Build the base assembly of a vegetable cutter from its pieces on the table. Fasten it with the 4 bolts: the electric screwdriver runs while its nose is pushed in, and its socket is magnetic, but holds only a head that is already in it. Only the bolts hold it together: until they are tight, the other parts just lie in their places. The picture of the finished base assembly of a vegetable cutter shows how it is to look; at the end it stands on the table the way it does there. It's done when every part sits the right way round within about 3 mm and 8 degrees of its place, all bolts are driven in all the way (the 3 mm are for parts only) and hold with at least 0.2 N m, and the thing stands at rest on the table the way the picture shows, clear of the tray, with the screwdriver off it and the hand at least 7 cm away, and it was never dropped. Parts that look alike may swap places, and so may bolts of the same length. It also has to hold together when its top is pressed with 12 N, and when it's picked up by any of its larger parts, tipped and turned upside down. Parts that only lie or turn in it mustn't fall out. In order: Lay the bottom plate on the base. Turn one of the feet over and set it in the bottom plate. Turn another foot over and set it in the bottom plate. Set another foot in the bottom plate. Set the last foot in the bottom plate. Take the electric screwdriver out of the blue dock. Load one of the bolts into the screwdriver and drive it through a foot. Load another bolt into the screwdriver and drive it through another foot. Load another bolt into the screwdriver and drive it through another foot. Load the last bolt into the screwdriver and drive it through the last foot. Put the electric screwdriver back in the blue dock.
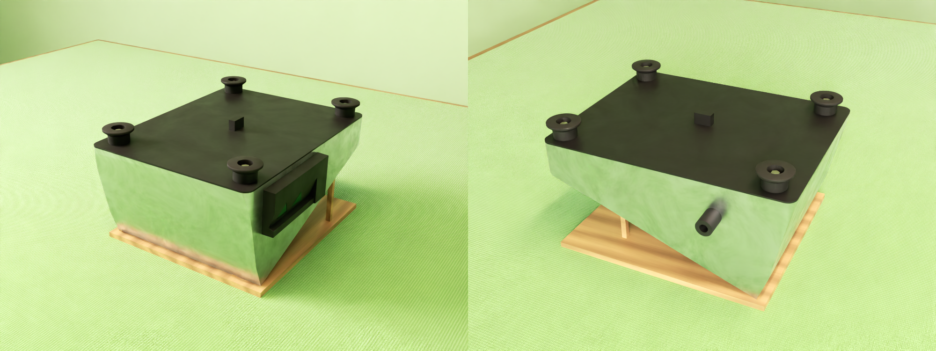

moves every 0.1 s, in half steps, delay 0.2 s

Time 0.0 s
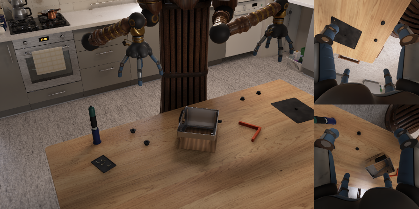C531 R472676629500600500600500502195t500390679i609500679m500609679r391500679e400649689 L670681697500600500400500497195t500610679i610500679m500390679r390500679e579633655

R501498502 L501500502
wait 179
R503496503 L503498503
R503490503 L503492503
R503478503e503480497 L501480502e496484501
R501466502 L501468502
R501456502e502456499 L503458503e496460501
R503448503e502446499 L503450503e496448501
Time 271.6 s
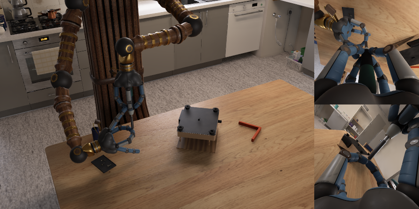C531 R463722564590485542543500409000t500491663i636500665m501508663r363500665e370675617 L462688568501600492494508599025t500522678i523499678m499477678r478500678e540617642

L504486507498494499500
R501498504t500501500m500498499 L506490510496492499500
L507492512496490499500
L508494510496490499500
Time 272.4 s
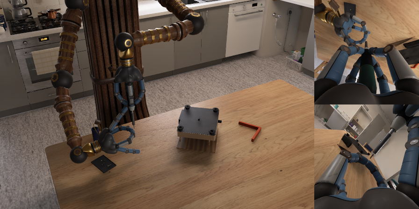C531 R463723564590485542542500409000t500493662i636500665m500507663r363500665e371675617 L463683569503599489485512598025t500522678i523499678m500477678r478500678e542615643

L504494507
hold
hold
hold
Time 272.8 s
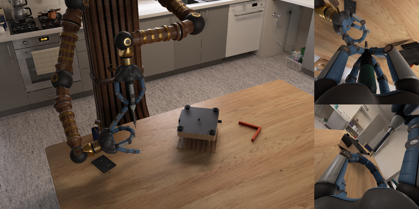C531 R463723564590485542543500409000t500493662i636500665m500507663r363500665e371675617 L464683570506599487479514597025t500522678i523499678m500477678r478500678e543615643

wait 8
Li466498477
hold
hold
Lm500537475
hold
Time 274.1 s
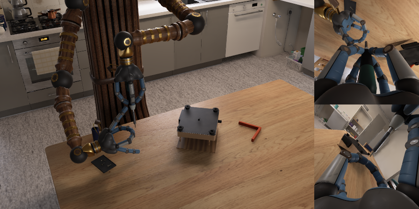C531 R463723564590485542543500409000t500493662i636500665m500507663r363500665e371675617 L464683570506599487479514597025t500522678i523500678m500477678r478500678e543615643

hold
Li466497477
hold
hold
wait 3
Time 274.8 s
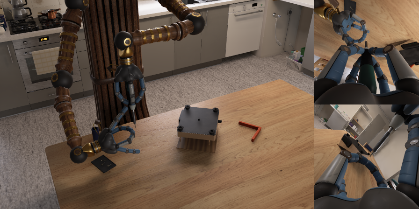C531 R463723564590485542543500409000t500493662i636500665m500507663r363500665e371675617 L464683570506599487479514597025t500522678i523500678m500477678r478499678e543615643

hold
hold
hold
hold
Lm499537475
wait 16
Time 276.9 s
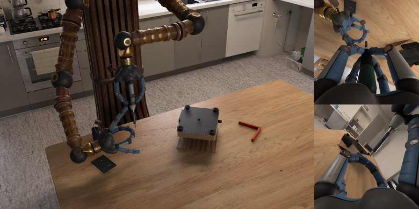C531 R463723564590485542543500409000t500493662i636500665m500507663r363500665e371675617 L464683570506599487479514597025t500522678i523500678m500477678r478499678e543615643

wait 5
R497496503 L503496505
R484496498t500498500i502500498m500501499r498500498 L510496517
R469498492501500502500t500493501i507500495m500507500r494500495 L521496529e525500513
R458498487503500505500t500490500i509500493m500511500r491500493 L536496535499498502500
R455498484504502509500i508500494 L551498533501496502500t501479487
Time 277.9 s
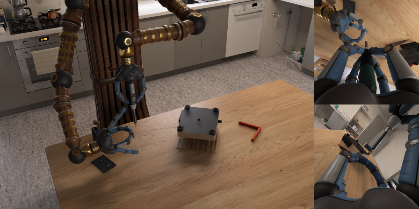C531 R462723564590485542543500410000t500492662i637500665m500507662r363500665e371674617 L465683572506599487479514597025t500522678i523500678m500477678r478499678e544616644

R463500490508502517500t500496500 L570502523506492502500t501479487e548508530
R474500497512502524500 L585502515508490502500t501479487
R480502499517504529500 L596502513507488504500t501479487e554506537
R484504500518504532500 L604502514509488505500t501479487
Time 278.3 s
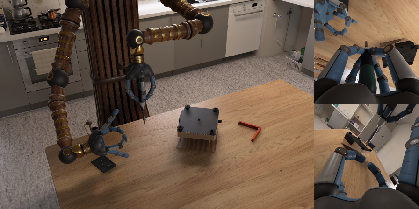C531 R452723560591492540541510409015t500483662i645500659m500517662r354500658e366672616 L478684578505599489475512596025t500522678i523500678m500477678r478499678e555617650

R487506503518504532500e453486504 L608506513510488503500t501479487e551504541
R487504503516504531500 L609508511508488502500t501479487
R485504500516504531500 L603504509508488502500t501479487
R485504500518504532500 L597500510508488502500t501479487e536498535
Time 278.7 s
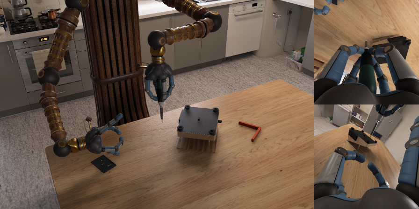C531 R449725559592507538534529411015t500483663i644500659m500518663r354500658e353671620 L498685580502600495467506594025t500522678i523500678m500477678r478499678e568618660

R485504500518504532500 L580504509506490502500t501479487
R486504498516504531500 L560512508504492501500t501479487
R487506501516504531500 L531520506t501479487
R487508501516506533500e477464477 L510522503t501479487
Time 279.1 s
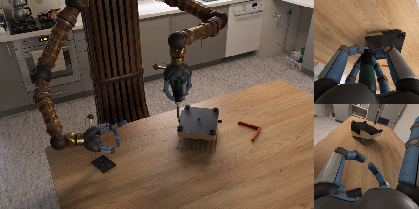C531 R446728558590524537522548415015t500483663i644500659m500518663r354500658e344667620 L519687582500600500459500591025t500522678i523500678m500477678r478499678e577619669

R487506503516510533500 L499512504500500500500t501479487
R487506503516512531500 L499500504t501479487
R487504503515514529500 Lt501479487
R487504503511518530500 Lt501479487
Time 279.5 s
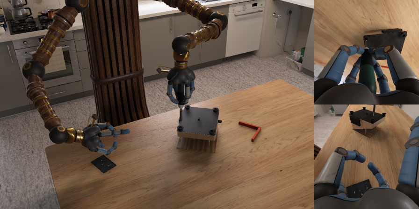C531 R443730558583541537504562422015t500483663i644500659m500518663r354500658e337660617 L523692582500600502458498591025t500522678i523500678m500477678r478499678e578622671

R489504503511518530500e475458487 Lt501479487
R489504503511518530500 Lt501479487m499536475
R487506501511520530500 Lt501479487
R487506501511520528500 Lt501479487
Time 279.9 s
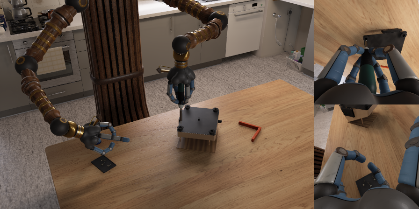C531 R439733558575558531476568431015t500483663i644500659m500518663r354500658e331652615 L523691583500600501458499591025t500522678i523500678m500477678r478499678e578622671

R490504499511520528500 Lt501479487
R490506499511520530500 Lt501479487
R487506501511518530500e509444459 Lt501479487
R489506503511520530500 Lt501479487
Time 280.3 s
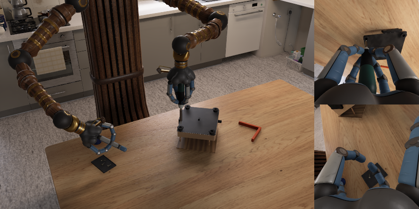C531 R437735557567569526454567442015t500483663i644500659m500518663r354500658e327642611 L523691583500600502458499591025t500522678i523500678m500477678r478499678e578622671

R491504504509522529500 Lt501479487
R489504503507522527500 Lt501479487
R489504501505524526500 Lt501479487
R487506501503526526500 Lt501479487
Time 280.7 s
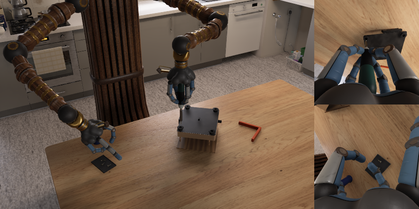C531 R433738557552582522429556458015t500483663i644500659m500518663r354500658e328629603 L523691582500600502458498591025t500522678i523500678m500477678r478499678e578622671

R487506501501528525500e528444466 Lt501479487
R489506503500528525500 Lt501479487
R489506503498528524500 Lt501479487
R489506503498528524500e532464473 Lt501479487
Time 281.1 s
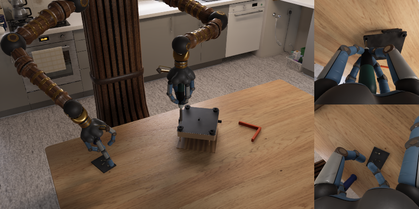C531 R430740556539591515412542476015t500483663i644500659m500518663r354500658e331617597 L523691582500600502458499591025t500522678i523500678m500477678r478499678e578622671

R489504501498528524500e528482481 Lt501479487
R489506501498528524500e526498486 Lt501479487
R491506502498530522500e521518493 Lt501479487
R491508504498530522500e515536498 Lt501479487
